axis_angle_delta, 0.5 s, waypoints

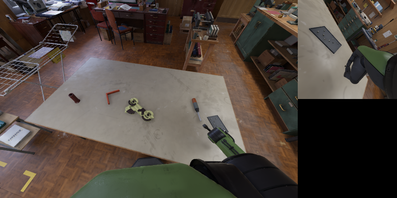R 236 -491 821, -20 -11 -97, 19 -98 7, 0, tips 18 41 106, 19 54 107, 6 44 64, -10 42 57. Base. Head -5 54. Camera 123 -7 1531, 59 -5 -81, -9 -100 0

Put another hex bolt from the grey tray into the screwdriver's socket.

position: 3.0 1.3 0.4; rotation: 0.47 0.13 0.87 4.1; thumb: 0.0 0.2 -0.1; index: 0.1 -0.4 -0.2; middle: 0.0 0.0 0.0; ring: 0.0 0.0 0.0
base: 0.0 0.0 5.7
head: -0.5 -0.6
